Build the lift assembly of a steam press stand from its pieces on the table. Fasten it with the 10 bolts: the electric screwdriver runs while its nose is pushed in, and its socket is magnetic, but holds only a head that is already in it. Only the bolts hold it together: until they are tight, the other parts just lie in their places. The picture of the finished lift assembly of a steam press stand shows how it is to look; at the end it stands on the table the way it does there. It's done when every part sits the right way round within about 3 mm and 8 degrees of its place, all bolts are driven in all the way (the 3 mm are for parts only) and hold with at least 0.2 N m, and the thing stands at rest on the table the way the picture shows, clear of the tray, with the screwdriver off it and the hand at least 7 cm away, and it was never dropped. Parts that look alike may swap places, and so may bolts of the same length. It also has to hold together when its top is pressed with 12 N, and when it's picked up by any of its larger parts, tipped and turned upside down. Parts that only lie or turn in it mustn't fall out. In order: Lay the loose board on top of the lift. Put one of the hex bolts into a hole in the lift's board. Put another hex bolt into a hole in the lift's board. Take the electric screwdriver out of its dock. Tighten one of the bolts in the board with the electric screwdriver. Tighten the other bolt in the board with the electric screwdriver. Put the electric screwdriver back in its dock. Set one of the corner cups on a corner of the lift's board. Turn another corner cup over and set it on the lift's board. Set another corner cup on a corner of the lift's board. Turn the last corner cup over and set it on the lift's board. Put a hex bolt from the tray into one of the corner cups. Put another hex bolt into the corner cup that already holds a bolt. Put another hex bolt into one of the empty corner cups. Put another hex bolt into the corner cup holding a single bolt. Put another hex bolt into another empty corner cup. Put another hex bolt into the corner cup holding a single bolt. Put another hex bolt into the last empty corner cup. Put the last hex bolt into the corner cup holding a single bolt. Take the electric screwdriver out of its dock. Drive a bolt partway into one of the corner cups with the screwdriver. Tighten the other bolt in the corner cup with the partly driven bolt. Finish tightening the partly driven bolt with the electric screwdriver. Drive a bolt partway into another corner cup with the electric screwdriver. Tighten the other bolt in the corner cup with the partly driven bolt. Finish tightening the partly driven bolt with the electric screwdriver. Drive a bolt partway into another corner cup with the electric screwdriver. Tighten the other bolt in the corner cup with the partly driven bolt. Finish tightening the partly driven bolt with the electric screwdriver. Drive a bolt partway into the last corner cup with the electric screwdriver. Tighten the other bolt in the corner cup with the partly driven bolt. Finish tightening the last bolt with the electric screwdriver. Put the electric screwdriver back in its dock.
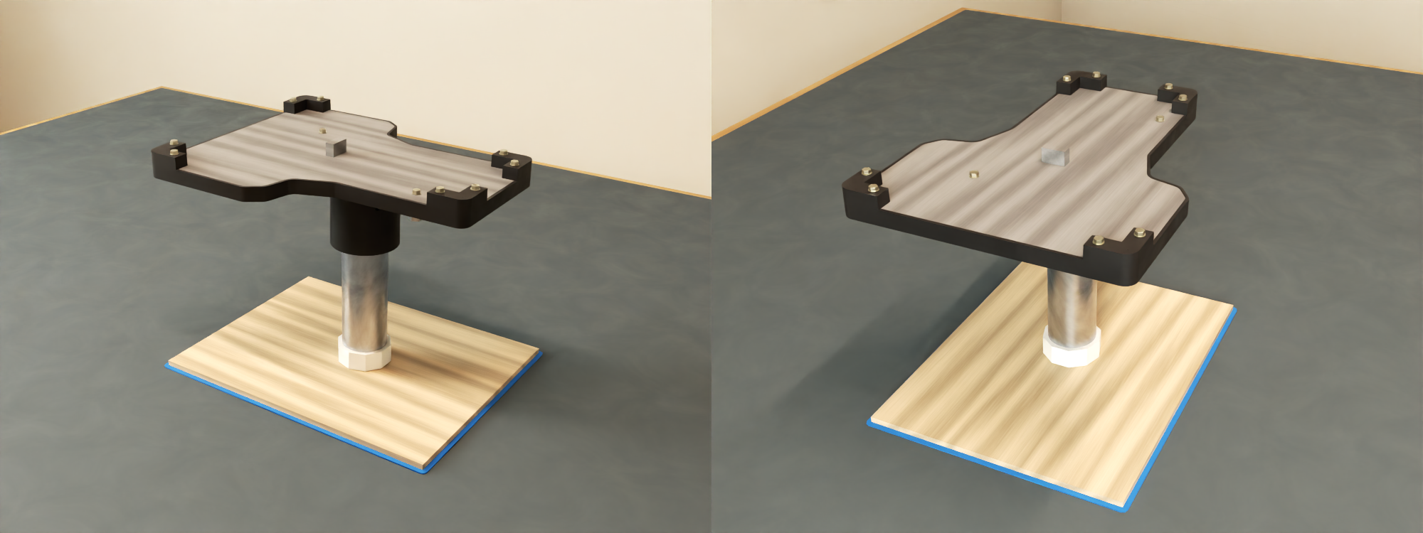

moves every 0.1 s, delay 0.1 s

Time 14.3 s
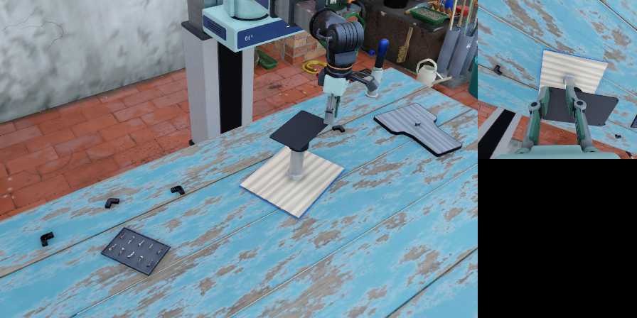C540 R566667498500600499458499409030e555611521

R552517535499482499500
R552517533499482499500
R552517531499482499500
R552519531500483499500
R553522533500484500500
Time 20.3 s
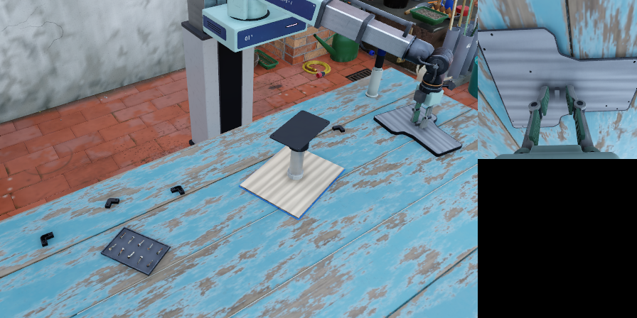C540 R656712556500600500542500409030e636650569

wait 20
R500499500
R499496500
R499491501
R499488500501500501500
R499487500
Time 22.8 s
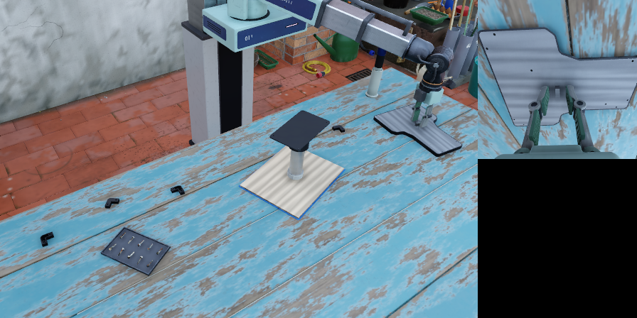C540 R656710556500600500542500409030e635649569

R500490499
R500494500
R500497500
hold
hold
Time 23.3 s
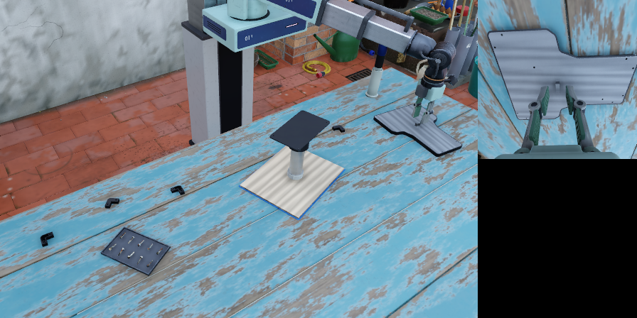C540 R656707556499600501542501409030e636646569

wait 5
R500501500
R500503500
R500506500
R500509500
R500511501
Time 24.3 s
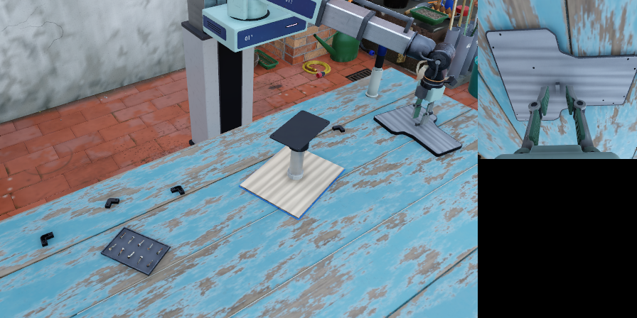C540 R656708556499600501542501409030e636647569

R500511501
R500509501
R500506500
hold
hold
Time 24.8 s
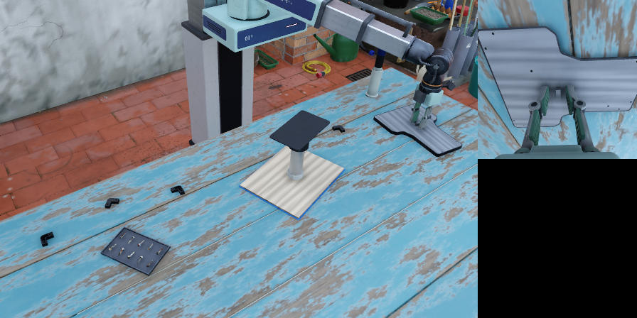C540 R656712556499600501542501409030e636650569

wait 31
R500500500500500500470
hold
hold
hold
hold
hold
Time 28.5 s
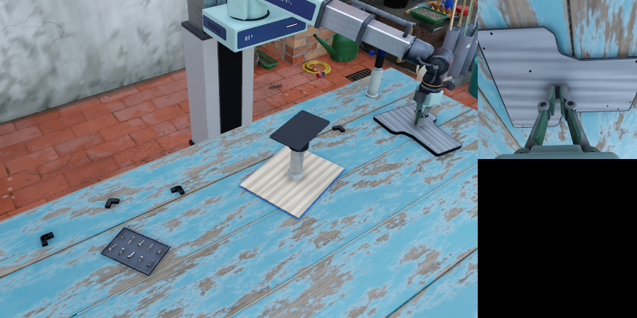C540 R656712556499600501542501409007e636650569

hold
R499500500
R499498500
R499494500
R498489500500501500500
R497483499499504500500
R494478497499507500500
R490477494500511499500
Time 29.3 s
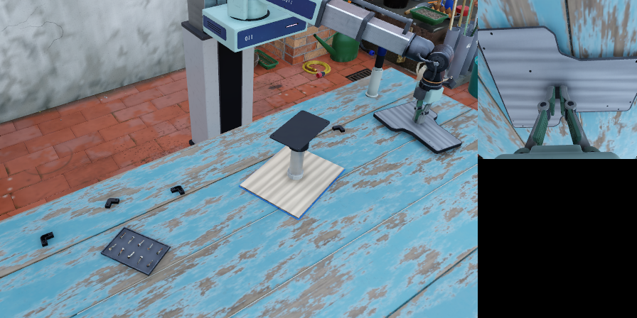C540 R655708556499600500539501408007e635648569

R486479491500515499500
R482482489500519499500
R479483488500521500500
R477483489500522500500
R478484489499522499500
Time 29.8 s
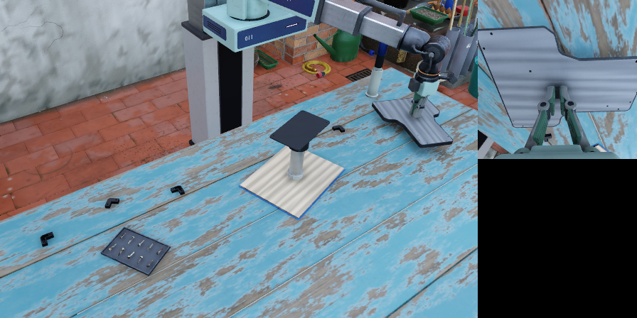C540 R648700552500600501513501401007e628640566

R479484489499522499500
R479484489499522499500
R479483488500522499500
R479483487500522499500
R479484487500522499500
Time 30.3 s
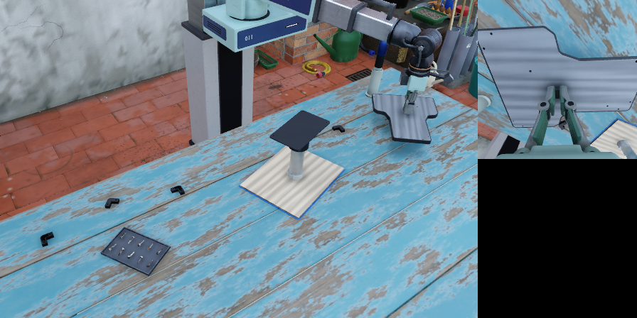C540 R638692547502600499477500403007e618634563

R480486487500522499500
R480486489500522499500
R481485490500522499500
R479484490499522499500
R479483489499522499500
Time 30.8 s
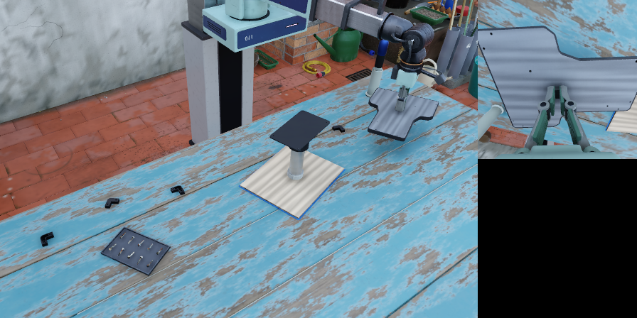C540 R629686541503600499444501417007e609628559

R477484489500522499500
R478484489500522499500
R478484490500522499500
R479484490500522498500
R479485490500522498500
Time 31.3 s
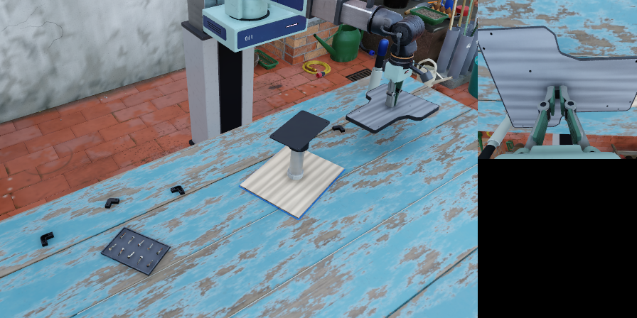C540 R619679536504600497419501442007e600622556

R478485490499522498500
R478485489499522499500
R478484487500522499500
R478485486500522498500
R478485487500522498500
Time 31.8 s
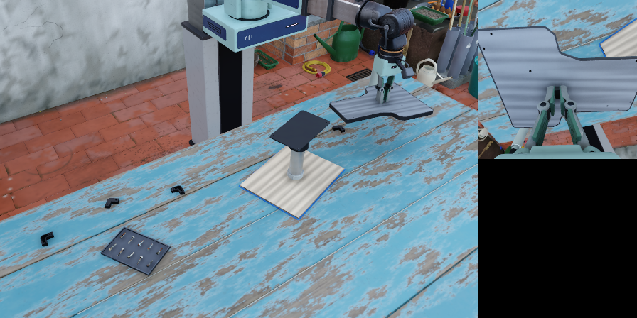C540 R609672531505600495404504474007e591616554

R479484489500522498500
R480484490500522498500
R479485489500522498500
R478487489500522498500
R478489489500522498500
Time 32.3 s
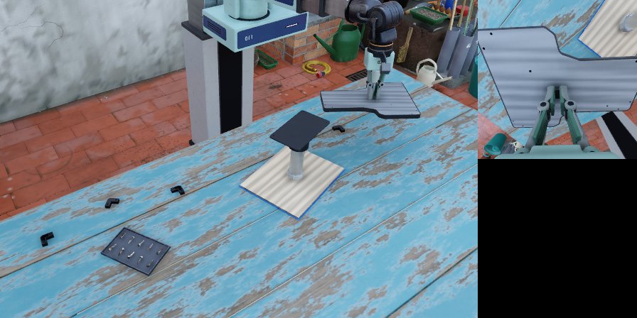C540 R600665525507600493401507510007e582611550

R479491488500522499500
R478493487501522499500
R477495487501522499500
R477496486501522499500
R477496486501522499500
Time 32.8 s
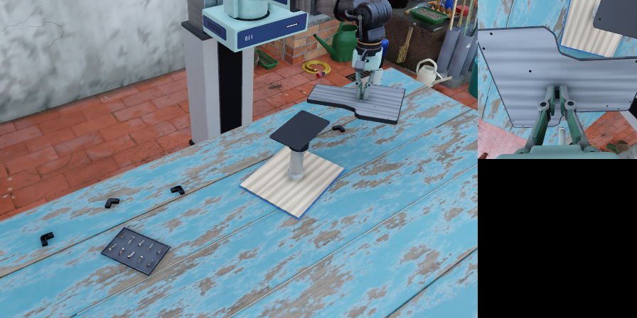C540 R589662519506599491411509544007e573608546

R476496487502522499500
R476496488502522499500
R476496489502522500500
R477497489501522500500
R476498488501522500500
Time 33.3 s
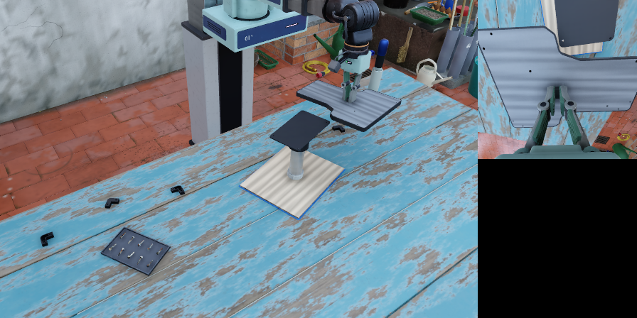C540 R578661513504600493432508573007e565607540

R476499487501522499500
R476499487501522499500
R477499487501522499500
R477498488502522500500
R476498489502522500500
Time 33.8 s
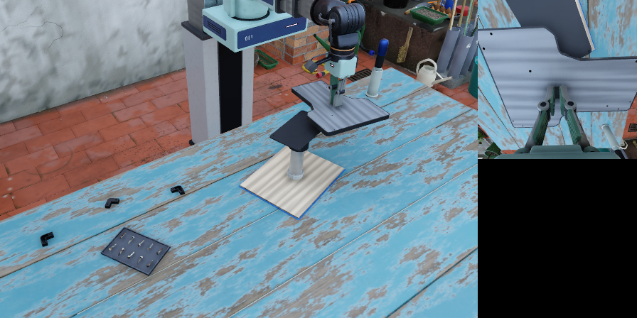C540 R567660507503600493462508592007e557606535

R476497488501522500500
R476497488501522500500
R476497487501522500500
R476498487501522500500
R476498488501522500500
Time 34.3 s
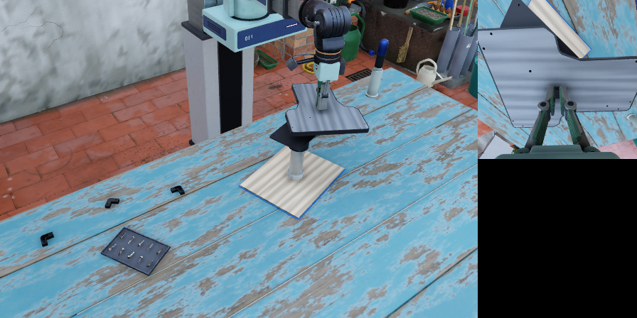C540 R556660501501600495497505600007e548606529

R476498489501522499500
R476497489501522500500
R477497489501522500500
R477497488501522500500
R477498488501522500500
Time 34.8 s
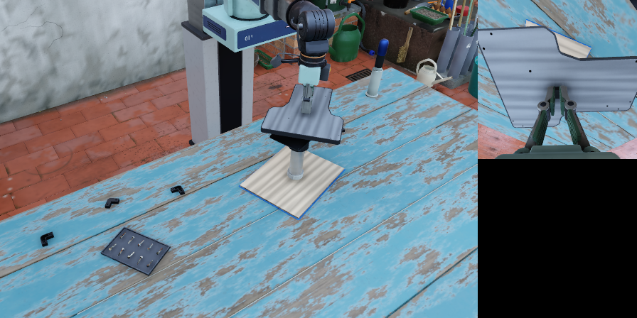C540 R545659496500600496532503595007e540605523

R477499488501521500500
R479500488501519500500
R482502490501516500500
R486504493501512500500
R492505496501508500500
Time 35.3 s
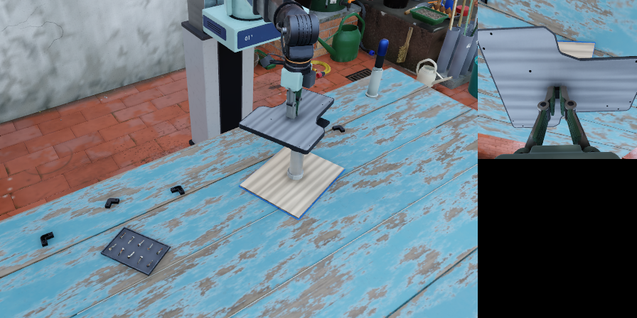C540 R535660491500600498560502580007e531605517

R495505497
R498503498
hold
hold
R501499500
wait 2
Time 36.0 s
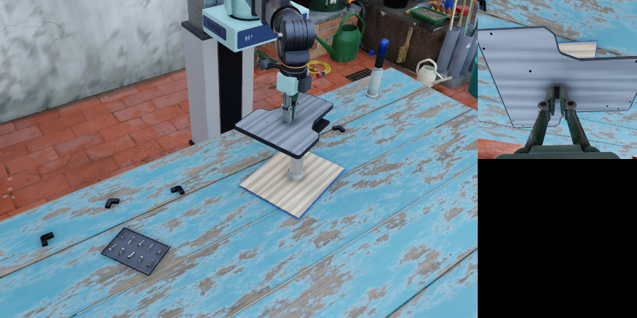C540 R533661490500600499564501577007e530607515

hold
R500499500500501500500
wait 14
R500500499
R502501499
R504502497
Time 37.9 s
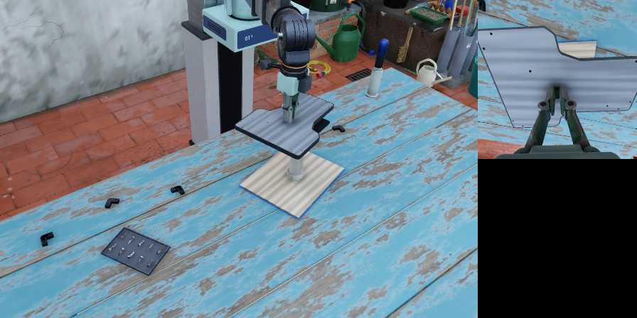C540 R533662490499600499564501577007e530607515

R507503496
R508505495
R508506495
R507506495
R505505496
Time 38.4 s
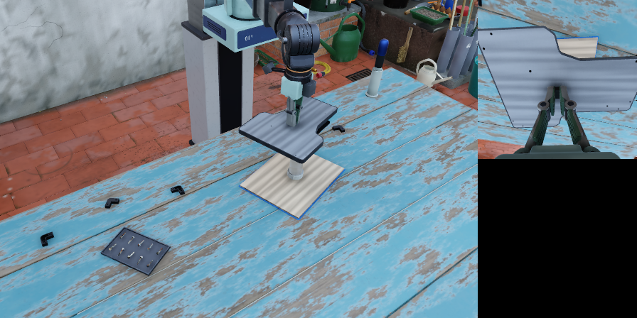C540 R536664488499600499564501577007e532609513

R504505497
R502504499
R502503500
R501502501
R500502501
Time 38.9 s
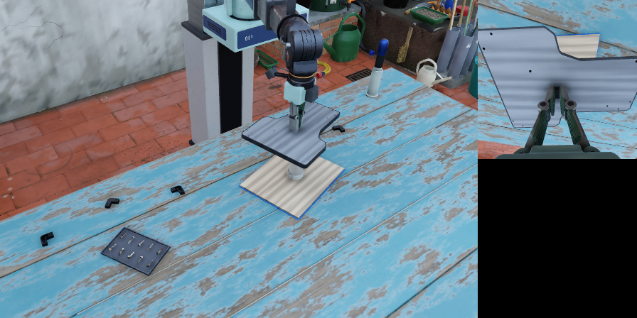C540 R538666486499600499564501577007e534611512

hold
R500501500
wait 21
R500499500
R499498500
hold
R499497500
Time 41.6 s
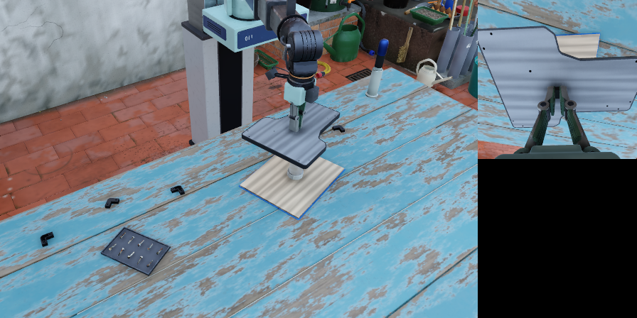C540 R538667487499600499564501577007e534611512

hold
R500499500
R500500500
R500501500
R499501500
hold
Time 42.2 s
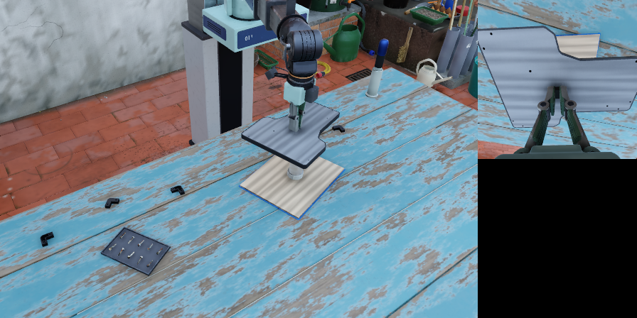C540 R538667487499600499564501577007e533611512

R500500501
hold
hold
R500500501500499500500
hold
hold
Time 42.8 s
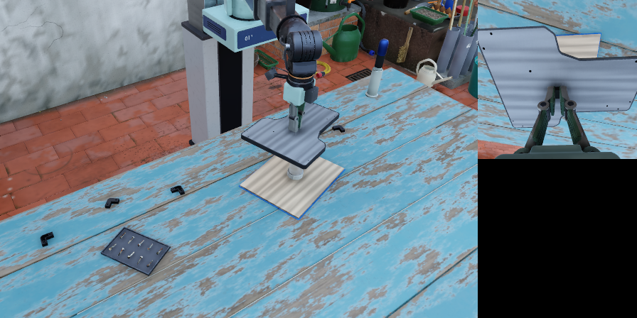C540 R537667487500600498564502577007e533612512

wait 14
R500500500
R501500500
R501500501
hold
R500500502
hold
R499500502
R499501501
R499500500
R500500500
R501500499
hold
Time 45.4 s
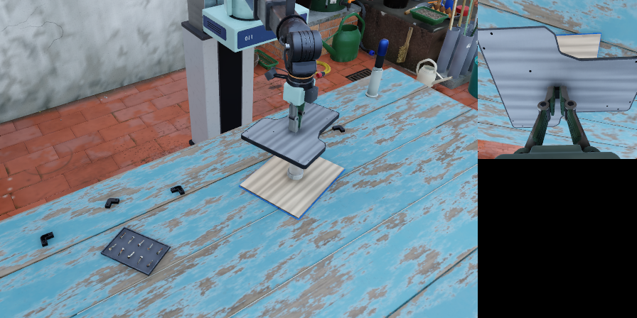C540 R537667487500600498564502577007e533612513

R501501500
hold
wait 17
R500501501500500500518
hold
hold
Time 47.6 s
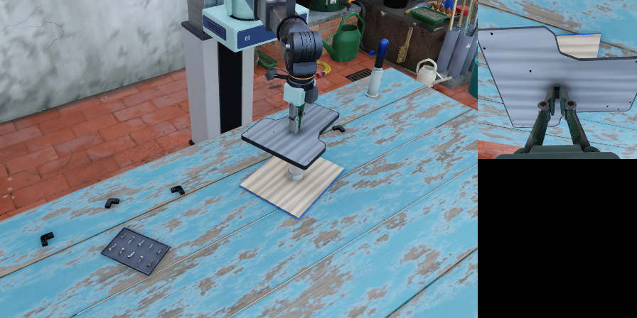C540 R538667486499600499564501577008e533612512

R500501500
hold
R500499500
R500496500
R500490500
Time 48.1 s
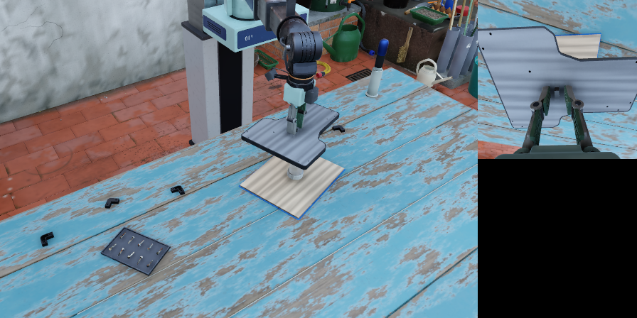C540 R538667487499600499564501577025e533612512

R500485500
R500481500
R500482500
R500488500
hold
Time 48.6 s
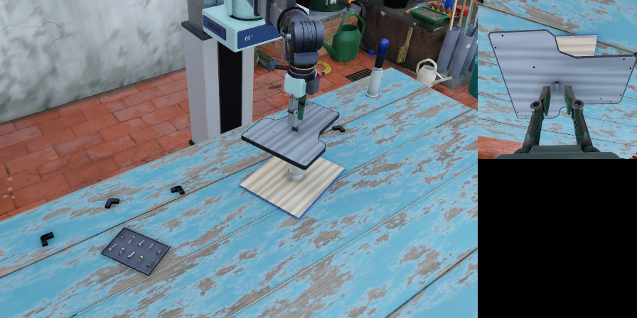C540 R538660487499600499564501577025e533607512

R500498500
hold
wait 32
R500499500
R499496499
R498493498500499500500
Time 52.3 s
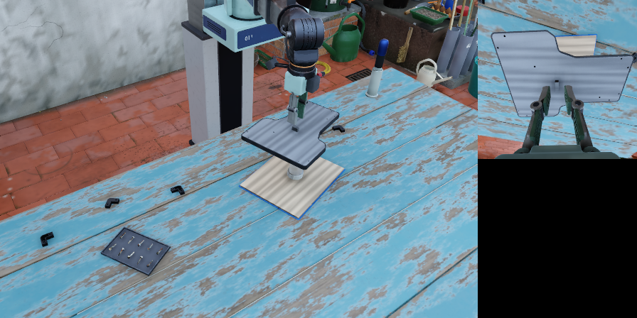C540 R538660487499600499564501577025e533605512

R493491495500497500500
R487492490501494500500
R476496483502490500500
R464503475502486500500
R456510470502482500500
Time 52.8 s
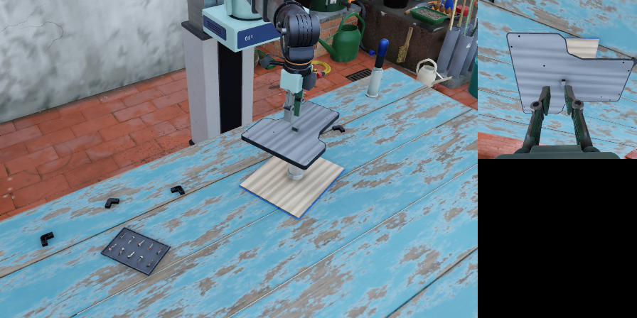C540 R533656483500600500558501581025e530603508

R452515468502480499500
R451517468503479499540
R451518467503479499540
R451519468502478499540
R451520470502478499540
